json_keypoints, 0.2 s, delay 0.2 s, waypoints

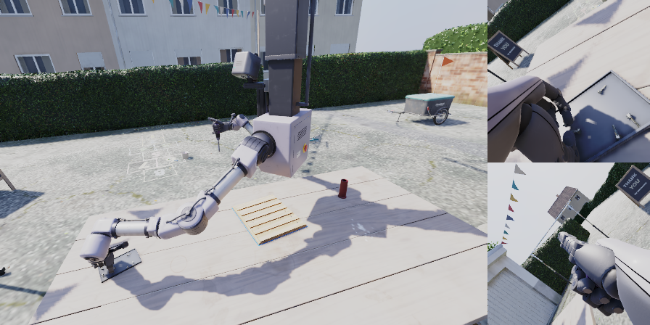R 568 -180 347, -30 95 3, 95 30 6, 0, tips 65 95 80, 21 35 64, 5 32 59, -11 30 56, -27 40 69. L 440 693 11, 0 0 -100, -94 33 0, 1, tips 15 -35 108, 22 -59 110, 5 -43 74, -11 -40 66, -27 -38 60. Base. Camera -372 941 734, 49 -77 -41, -85 -52 -5
{"right": {"points": [603.8, -294.9, 343.7, 558.4, -183.5, 346.7, 577.4, -177.5, 347.8], "thumb": [65.4, 95.2, 79.9], "index": [21.0, 34.7, 63.8], "middle": [5.0, 31.6, 58.6], "ring": [-10.6, 29.8, 56.3], "little": [-27.4, 40.4, 69.2]}, "left": {"points": [439.7, 692.5, 130.9, 430.1, 696.1, 10.9, 450.1, 689.1, 11.0], "thumb": [15.2, -34.8, 108.3], "index": [21.9, -58.5, 109.7], "middle": [5.0, -43.5, 73.9], "ring": [-11.3, -40.2, 66.0], "little": [-27.0, -37.5, 59.7]}, "base": [0.0, 0.0, 0.000]}

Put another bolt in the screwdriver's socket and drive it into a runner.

{"right": {"points": [604.6, -294.6, 344.3, 558.8, -183.3, 346.7, 577.9, -177.3, 347.8], "thumb": [64.4, 95.8, 79.9], "index": [21.0, 37.1, 61.0], "middle": [5.0, 35.7, 56.4], "ring": [-10.6, 31.1, 54.0], "little": [-27.5, 40.8, 68.3]}, "left": {"points": [440.7, 692.0, 123.2, 431.4, 695.5, 3.1, 451.2, 688.7, 3.2], "index": [21.9, -59.0, 110.3], "middle": [5.0, -43.5, 74.1], "ring": [-11.4, -40.2, 66.1], "little": [-27.1, -37.5, 59.8]}, "base": [0.1, 0.1, 0.000]}
